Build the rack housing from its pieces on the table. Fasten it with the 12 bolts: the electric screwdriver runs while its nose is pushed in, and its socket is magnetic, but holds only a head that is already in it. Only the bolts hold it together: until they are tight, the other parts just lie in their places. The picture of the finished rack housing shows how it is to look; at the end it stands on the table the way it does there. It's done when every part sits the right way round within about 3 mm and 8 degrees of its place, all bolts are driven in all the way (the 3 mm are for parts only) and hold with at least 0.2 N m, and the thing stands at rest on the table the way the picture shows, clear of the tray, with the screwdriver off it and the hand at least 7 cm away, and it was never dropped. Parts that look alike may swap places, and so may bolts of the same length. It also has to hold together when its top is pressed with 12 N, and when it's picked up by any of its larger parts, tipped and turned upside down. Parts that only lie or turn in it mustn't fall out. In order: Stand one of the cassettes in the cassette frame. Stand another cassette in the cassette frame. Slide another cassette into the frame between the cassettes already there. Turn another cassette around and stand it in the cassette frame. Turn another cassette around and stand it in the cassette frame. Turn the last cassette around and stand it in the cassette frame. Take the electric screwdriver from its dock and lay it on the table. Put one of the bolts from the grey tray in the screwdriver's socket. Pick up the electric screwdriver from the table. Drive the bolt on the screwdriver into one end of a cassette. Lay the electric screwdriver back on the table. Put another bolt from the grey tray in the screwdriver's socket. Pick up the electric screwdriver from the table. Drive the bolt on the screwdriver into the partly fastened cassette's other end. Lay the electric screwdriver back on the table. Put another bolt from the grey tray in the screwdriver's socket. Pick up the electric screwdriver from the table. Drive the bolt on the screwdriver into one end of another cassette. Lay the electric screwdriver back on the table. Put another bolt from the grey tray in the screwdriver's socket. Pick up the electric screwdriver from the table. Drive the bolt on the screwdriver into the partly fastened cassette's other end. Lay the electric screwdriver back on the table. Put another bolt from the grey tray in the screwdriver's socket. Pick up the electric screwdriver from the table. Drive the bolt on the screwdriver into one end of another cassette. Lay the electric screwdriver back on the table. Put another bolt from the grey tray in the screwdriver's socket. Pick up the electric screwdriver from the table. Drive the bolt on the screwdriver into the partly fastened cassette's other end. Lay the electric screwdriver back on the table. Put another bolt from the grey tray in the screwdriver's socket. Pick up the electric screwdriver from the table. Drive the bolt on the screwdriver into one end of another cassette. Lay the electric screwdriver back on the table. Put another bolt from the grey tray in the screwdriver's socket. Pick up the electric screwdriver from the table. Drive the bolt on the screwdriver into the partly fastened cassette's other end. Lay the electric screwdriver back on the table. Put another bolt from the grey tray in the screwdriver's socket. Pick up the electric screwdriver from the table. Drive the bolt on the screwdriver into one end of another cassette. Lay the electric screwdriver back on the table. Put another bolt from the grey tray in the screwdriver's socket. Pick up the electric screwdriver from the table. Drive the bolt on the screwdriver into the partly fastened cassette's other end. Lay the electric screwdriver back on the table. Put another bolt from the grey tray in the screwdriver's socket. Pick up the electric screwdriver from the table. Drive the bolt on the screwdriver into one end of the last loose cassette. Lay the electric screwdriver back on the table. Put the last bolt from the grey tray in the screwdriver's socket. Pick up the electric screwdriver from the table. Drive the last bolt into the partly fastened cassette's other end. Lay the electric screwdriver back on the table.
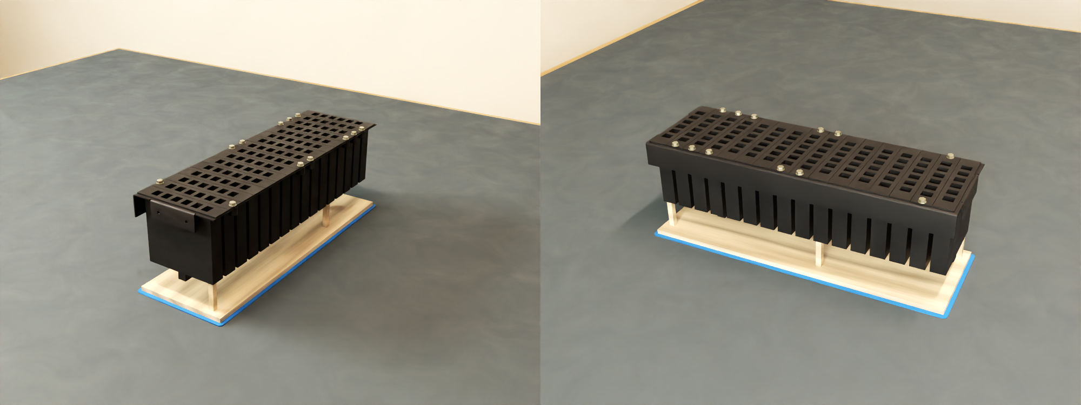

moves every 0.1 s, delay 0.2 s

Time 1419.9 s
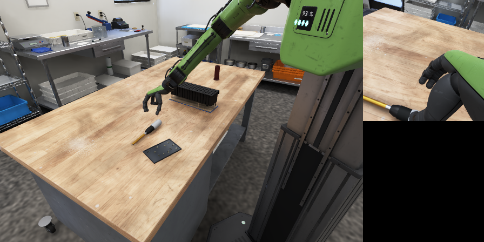C533 R462624469481592466415501552052t515514624i524580625m506581625r490540566e543527474

hold
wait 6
R502511502501501502500
R505527504501501504500
R506531501501501504500
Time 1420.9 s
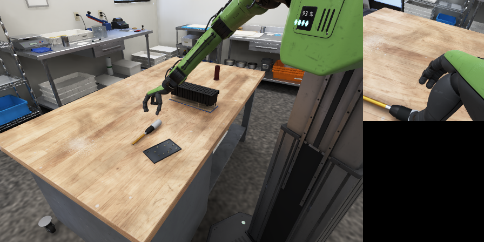C533 R462624469481592466415501552052t515514624i524580625m506581625r490540566e543528473

R504523498
R501512497
hold
R500500500500500500500
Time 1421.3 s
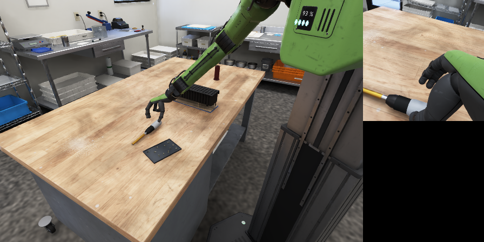C533 R464635469476592468415497553052t515514624i524580625m506581625r490540566e548541467

hold
hold
R500500500
hold
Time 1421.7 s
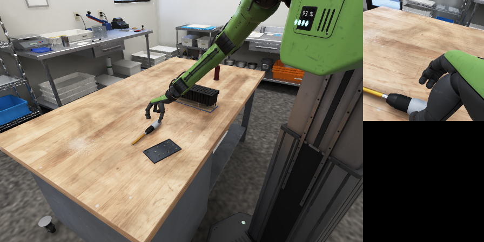C533 R464636469476591468415496553052t515514624i524580625m506581625r490540566e548542466

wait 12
R500501500
R500505500500500501500
R500510500
R500515499500501502500
R500518500501501502500
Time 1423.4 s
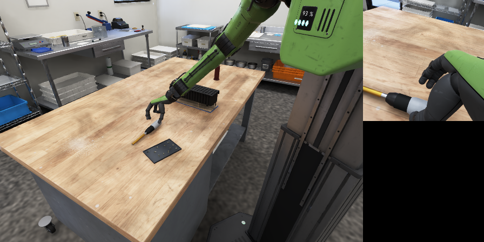C533 R464637469475591468415496553052t515514624i524580625m506581625r490540566e548543465

R500517500
R500513500501501501500
R500509499
R499506499
